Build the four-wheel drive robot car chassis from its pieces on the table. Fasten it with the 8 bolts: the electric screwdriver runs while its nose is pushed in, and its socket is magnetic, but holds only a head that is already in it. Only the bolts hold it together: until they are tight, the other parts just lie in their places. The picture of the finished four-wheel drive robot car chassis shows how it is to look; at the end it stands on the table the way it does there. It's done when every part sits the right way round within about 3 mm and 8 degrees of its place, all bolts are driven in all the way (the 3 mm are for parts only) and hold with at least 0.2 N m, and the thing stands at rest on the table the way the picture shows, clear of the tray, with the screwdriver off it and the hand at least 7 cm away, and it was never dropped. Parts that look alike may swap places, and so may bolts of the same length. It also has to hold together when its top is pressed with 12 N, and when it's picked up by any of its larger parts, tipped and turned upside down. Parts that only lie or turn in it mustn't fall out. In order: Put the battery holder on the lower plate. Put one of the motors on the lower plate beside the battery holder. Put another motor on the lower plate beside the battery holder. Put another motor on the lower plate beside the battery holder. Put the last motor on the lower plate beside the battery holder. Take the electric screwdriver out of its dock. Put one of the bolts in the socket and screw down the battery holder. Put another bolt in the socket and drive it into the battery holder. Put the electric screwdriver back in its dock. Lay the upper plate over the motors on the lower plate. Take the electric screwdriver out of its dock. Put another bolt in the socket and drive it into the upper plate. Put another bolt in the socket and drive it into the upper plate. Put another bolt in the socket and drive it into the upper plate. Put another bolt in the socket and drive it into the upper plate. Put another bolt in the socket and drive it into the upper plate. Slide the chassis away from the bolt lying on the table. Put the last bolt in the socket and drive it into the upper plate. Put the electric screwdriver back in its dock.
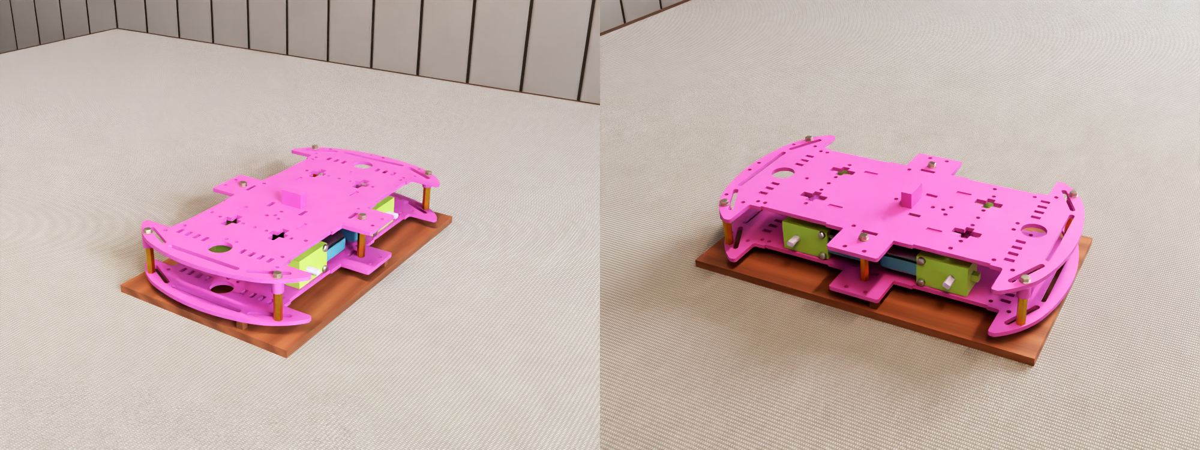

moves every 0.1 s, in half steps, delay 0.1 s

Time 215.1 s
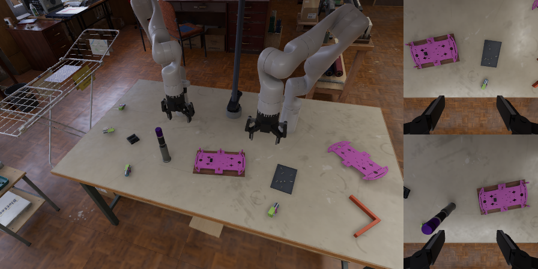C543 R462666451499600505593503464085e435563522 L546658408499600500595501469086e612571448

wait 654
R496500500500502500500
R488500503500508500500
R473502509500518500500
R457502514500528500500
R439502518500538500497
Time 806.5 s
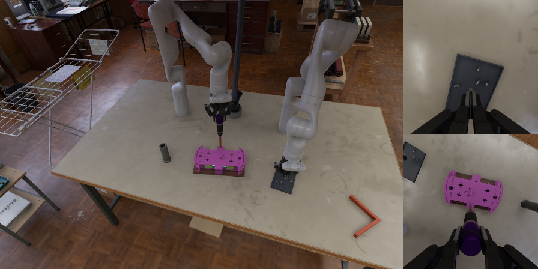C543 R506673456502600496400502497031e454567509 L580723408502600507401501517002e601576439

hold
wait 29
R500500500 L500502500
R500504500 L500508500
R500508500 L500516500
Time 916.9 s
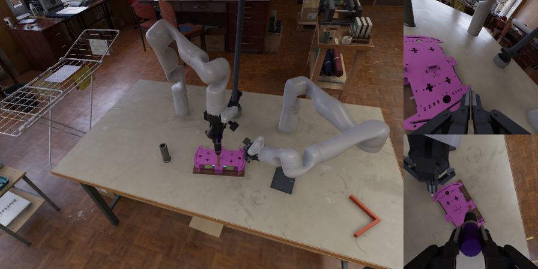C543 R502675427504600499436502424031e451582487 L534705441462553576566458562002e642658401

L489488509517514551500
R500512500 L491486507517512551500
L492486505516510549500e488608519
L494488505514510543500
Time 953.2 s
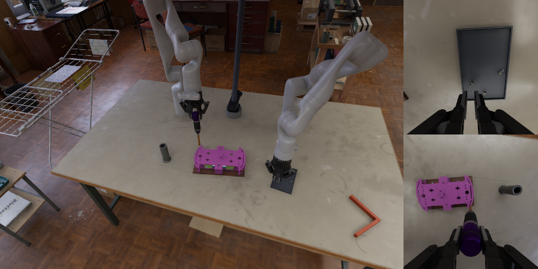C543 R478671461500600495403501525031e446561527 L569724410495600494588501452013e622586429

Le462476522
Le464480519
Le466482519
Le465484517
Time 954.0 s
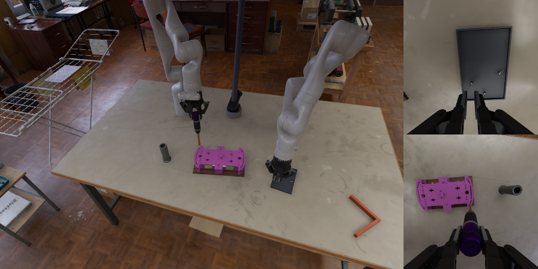C543 R478671461500600495403501525031e446561527 L569723410495600494588501452013e608578436

hold
hold
hold
hold
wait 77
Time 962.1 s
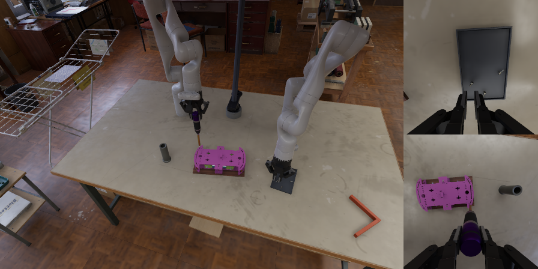C543 R478671461500600495403501525031e446561527 L569723410495600494588501452013e608578436

hold
hold
hold
hold
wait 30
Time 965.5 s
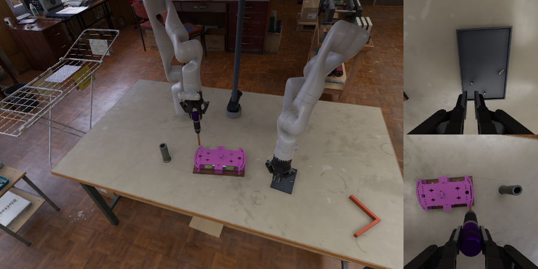C543 R478671461500600495403501525031e446561527 L569723410495600494588501452013e608578436

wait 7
R500500500 L500502500500500500503
R500502500 L500508500500498500503
R498506498 L500516500500498500503
R498508498 L500520500500500500497
R498508500 L502522500500500500494e483508490
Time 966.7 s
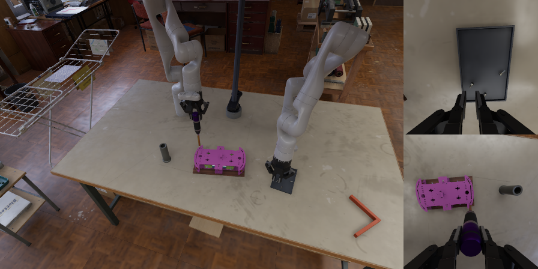C543 R478671460500600495403501525031e446561526 L568725410495600494588501453016e607579435

R500506500 L500520500
L500514500
L502508500
hold
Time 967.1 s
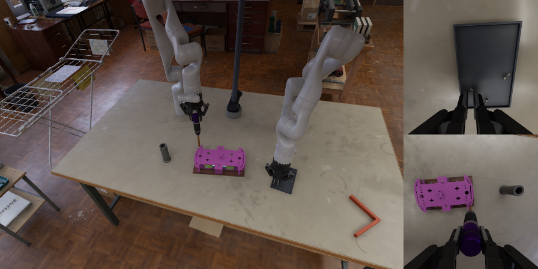C543 R478673460500600495403501525031e446561525 L569729409495600494588501453010e604581433

hold
R500498500 L500502500
hold
L500502500500500500495
L500502500500500500495
L500502500500500500495
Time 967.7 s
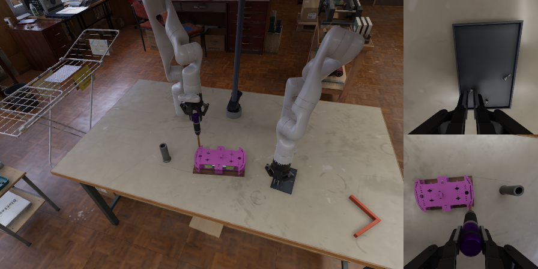C543 R478673460500600495403501525031e446561525 L569729409495600494588501453009e604581433

hold
hold
hold
hold
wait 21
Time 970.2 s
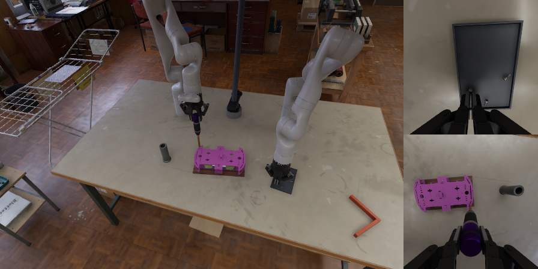C543 R478673460500600495403501525031e446561525 L569730409495600494588501453002e604581432

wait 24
L500496500
L500484500
L500472498
L498468498
L500476500
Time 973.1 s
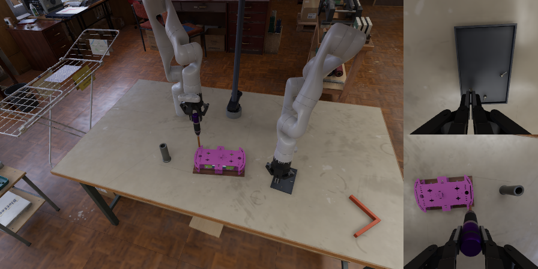C543 R478673460500600495403501525031e446561525 L569726409495600494588501453002e606579434

L500486498
L500496500
hold
hold
hold
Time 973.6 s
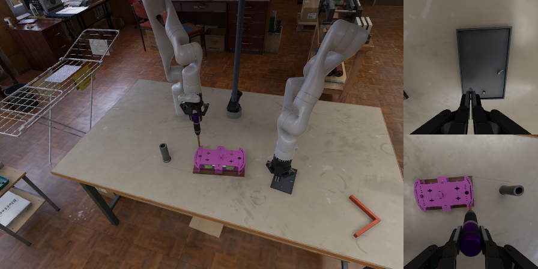C543 R478673460500600495403501525031e446561525 L569723409495600494588501453002e607578437

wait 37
R500500500 L500494500
R500504500 L500484500
R500508500 L492472505504498498500
R500510500 L476468518512492495500
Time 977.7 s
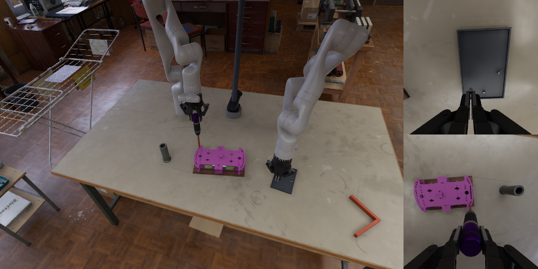C543 R478673460500600495403501525031e446561525 L569722409495600494588501453002e608577438

R500514500 L461466530521486490500e472502497
R500512500 L448466541527484487500
R500512500 L442468547531482487500
L438474552535482487500
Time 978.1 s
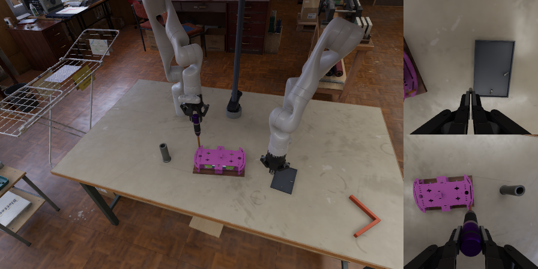C543 R478674460500600496403501525031e446561525 L562714415501600506592501461002e604577438

L437478554537480487500
L437484556537480489500
L439490558535480489500
L443496559537480491500e454550456
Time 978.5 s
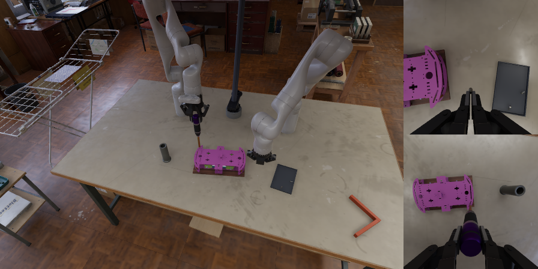C543 R478675460500600496403501525031e447561525 L548708426507595530597501475002e595584430

L443498559537480493500
R500510500 L447498559536480495500
L445494561536482497500
R498512500 L447488561536480497500
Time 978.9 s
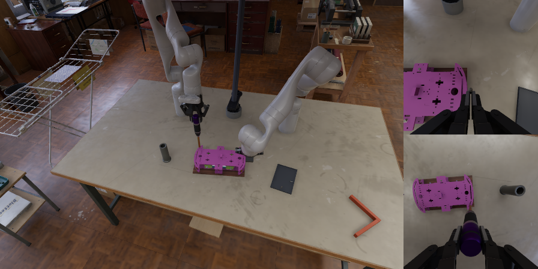C543 R478675460500600496403501525031e447561525 L536707437506584554599500489002e587594422

L447486561536480497500
L451482559536480499500
L455482558536482501500
R500510502 L457480556534480503500
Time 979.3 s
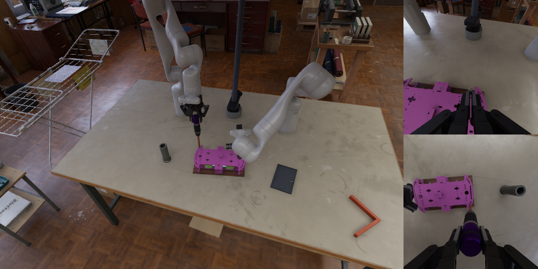C543 R478675460500600496403501525031e446561524 L525703450499568574600499503002e583604415

L457482558533482505500
L463484552528482503500
L470486545524486504500
R500510500 L479490530518490502500
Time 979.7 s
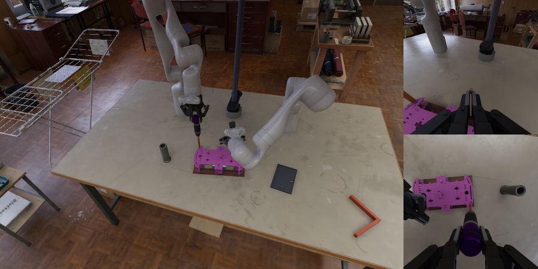C543 R478675460500600495403501525031e446561524 L516699461488549586599499515002e584612410

L488494517512494501500
hold
L500500502
R498510502
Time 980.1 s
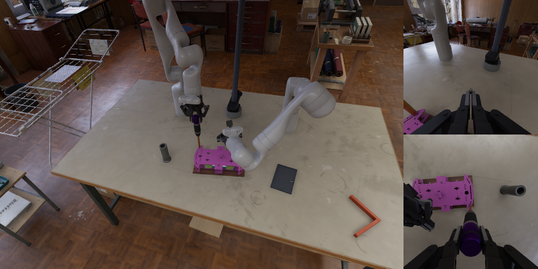C543 R478675460500600496403501525031e447561524 L513697465483541590598498520002e584616407

hold
R498510502
hold
hold
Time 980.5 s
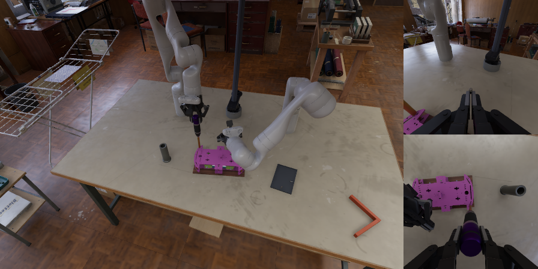C543 R478675460500600495403501525031e446561524 L513697465483541590598498520002e585616407

R500510500
hold
hold
hold
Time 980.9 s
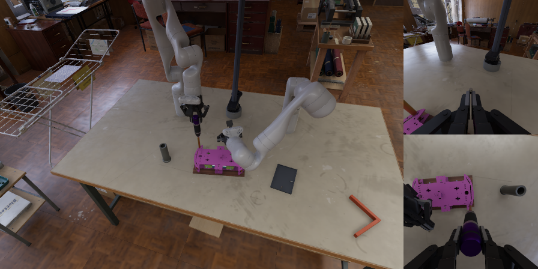C543 R478675460500600496403501525031e447561524 L513697465483541590598498520002e585616407

hold
R500504500
R500502500
R500502502498494500500
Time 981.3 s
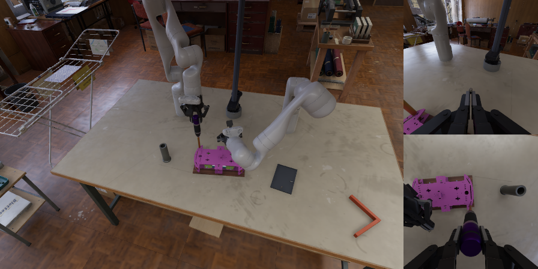C543 R478675460500600496403501525031e447561524 L513697465483541590598498520002e585616407

R500502502498492500500
R498500500
R498498498500498498500
R498496500
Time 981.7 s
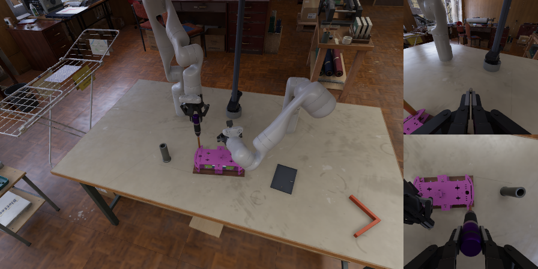C543 R478675460500600495402501522031e446561525 L513697465483541590598498520002e585616407

R500492500
R500488500
R500488500
R500492500
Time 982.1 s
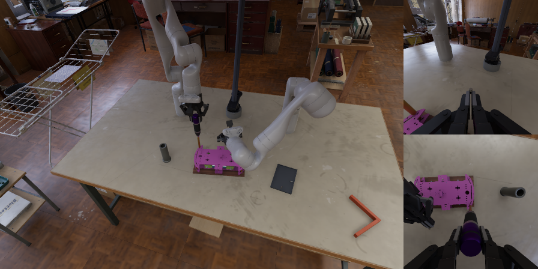C543 R478674460501600495402502521031e446561526 L513697465483541590598498520002e585616407

hold
hold
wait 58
R500494500
R500484500
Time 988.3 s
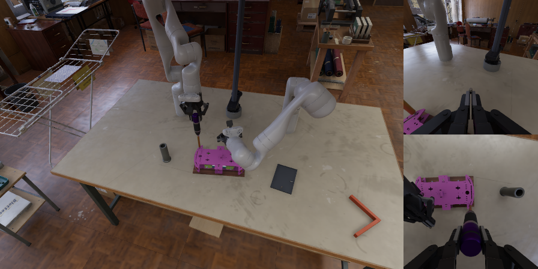C543 R478673460501600495402502521031e446561526 L513697465483541590598498520002e585616407

R500470500
R500456500
R504444500
R512434503
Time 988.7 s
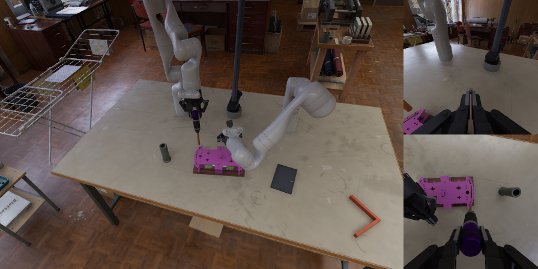C543 R478667460501600495402502521031e446560528 L513697465483541590598498520002e585616407

R525428506
R539418508
R553416511
R572426518
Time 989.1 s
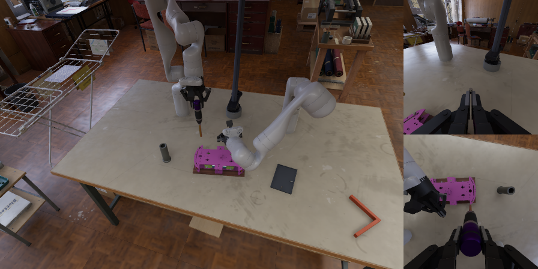C543 R482652461501600495402502521031e447560531 L513697465483541590598498520002e585616407

R586448520
R598478521
R596498521
R586510520
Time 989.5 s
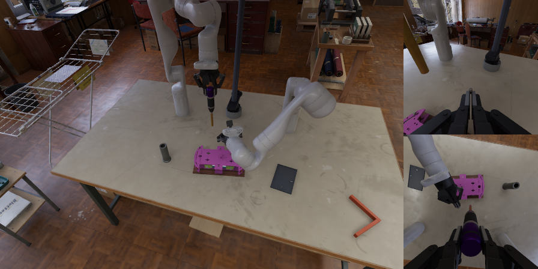C543 R499641465500600495402502521031e452561527 L513697465483541590598498520002e585616407

R562512514
R533520507
R512518503
R502510500
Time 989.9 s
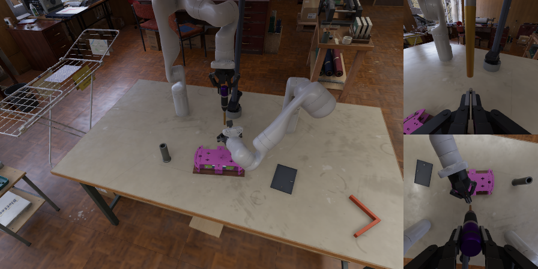C543 R513644468500600495402501521031e457562522 L513697465483541590598498520002e585616407

R500502500500500500500
hold
hold
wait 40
R499504494
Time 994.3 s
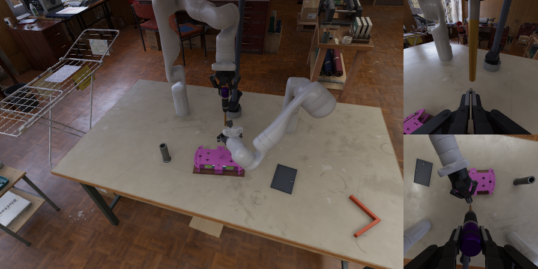C543 R513646469500600495402501521031e457562522 L513697465483541590598498520002e585616407

R497512490
R497516490
R497514494
R500512500
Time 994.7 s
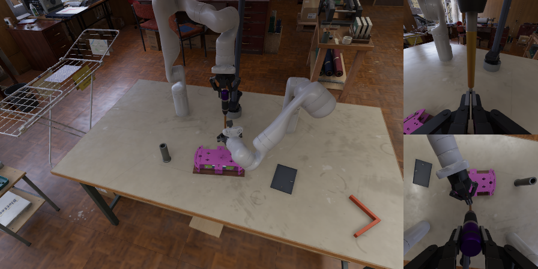C543 R513648467500600495402501521031e457563521 L513697465483541590598498520002e585616407

R500510500e493502495
R500506500500490500500
R500502500500474500500
R500502500500464500500 L500498500
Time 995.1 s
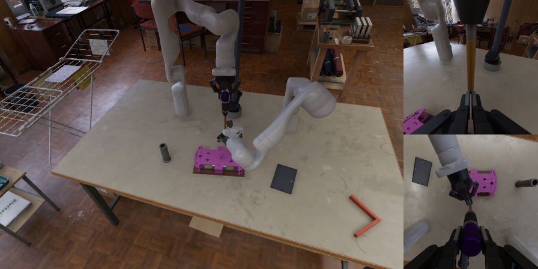C543 R513650467501600495401501516031e456563520 L513698465483541589598498520002e585616407

R500500500500462500500
R500500500500462500500
R500500500500462500500
R500502500500462500500
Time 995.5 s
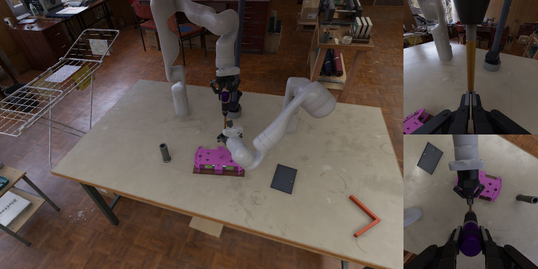C543 R513650467502600496401501488031e455563519 L513698465483541589598498520002e585616407

R500502500500462500500
R502502500500462500500
R502500500500462500500
R500500498500464500500
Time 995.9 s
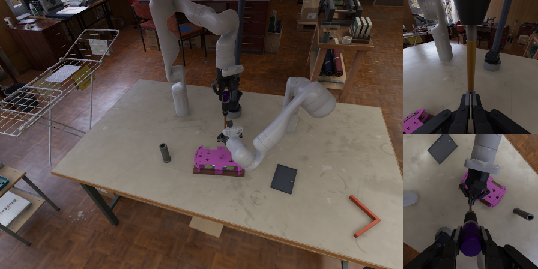C543 R513650466503600496408501461031e454563518 L513698465483541589598498520002e585616408

R500500498500464500500
R500500498500462500500
R500500500500462500500
R500500500500462500500
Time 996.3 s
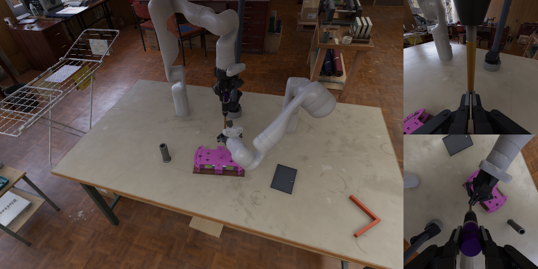C543 R514650466504600498422502437031e453564516 L513697465483541589598498520002e585615408

R500500500498462500500
R500500500500462500500
R500500500500464500500
R500502500500478500500
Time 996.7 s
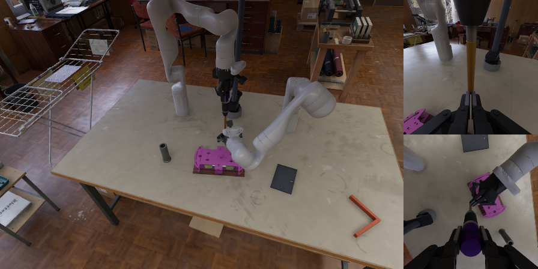C543 R514650466505600499443502418031e452564515 L513697465483541589598498520002e585615408

R502502500498496500500
R500502500500508500500
R500502500500512500500
R500502500500510500500
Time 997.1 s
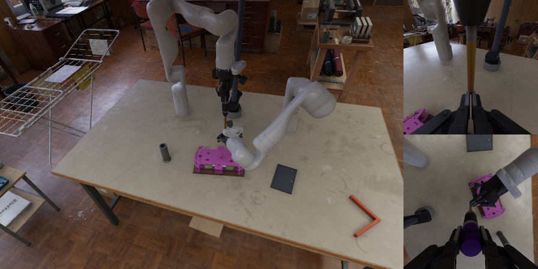C543 R514650466505600499445502417031e452565515 L513698465483541589598498520002e585616407

hold
hold
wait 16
R500502500498502500500
R500502500498514500500
